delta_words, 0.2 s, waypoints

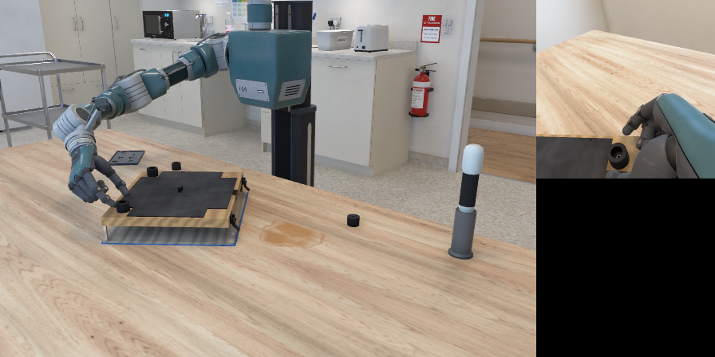R -323 380 1002, 70 70 -16, -22 0 -98, 30, tips 14 15 124, 15 76 126, 7 43 74, -10 41 66, -22 40 58. Base. Camera 472, 0 32 95, 100 1 0

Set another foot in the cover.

R left 7 up 18 away 2 close 1t501501500i500501500m500500500r500500500l501500501 B500500500
